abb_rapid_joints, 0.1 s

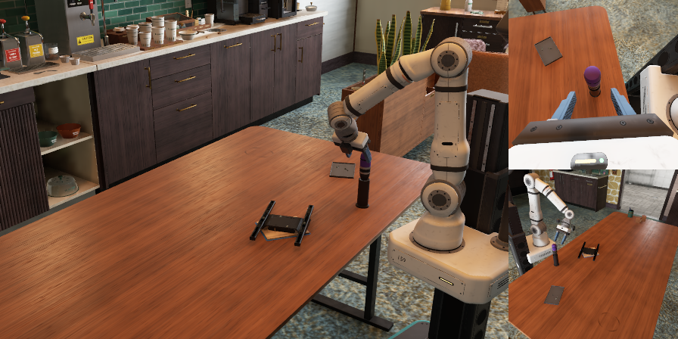R joints 67 -2 132 -41 66 125, 59 -333 205, -60 -12 -79, -20 98 0, 66. Torso joints 380. Base. Camera 1498 866 930, -59 -71 -39, -77 64 0
MoveAbsJ [66.5,-1.6,131.7,-41.1,65.8,124.8], vmax, fine, tool0;
g_MoveTo 65.5;
Set_torso [380.0];
Set_base [0.0,0.0,0.0];

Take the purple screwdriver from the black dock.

MoveAbsJ [67.3,-1.3,132.5,-41.9,64.4,125.2], vmax, fine, tool0;
